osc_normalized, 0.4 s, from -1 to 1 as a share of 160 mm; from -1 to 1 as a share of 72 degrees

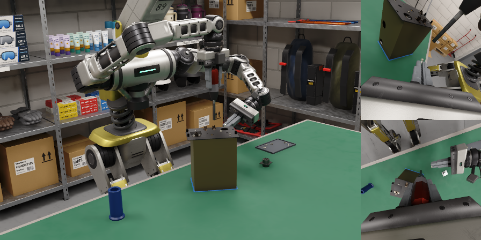R 342 118 1084, 0 0 -100, 9 100 0, 33. L 343 183 911, -6 -92 -38, -93 -9 37, 2. Base. Camera 1397 -947 1420, -73 62 -30, 66 75 -4

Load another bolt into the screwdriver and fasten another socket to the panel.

[0.000, 0.000, 0.000, 0.000, 0.000, 0.000, 0.58, -0.044, -0.216, 0.059, -0.112, -0.238, -0.092, 1.00, 0.000, 0.000, 0.000]
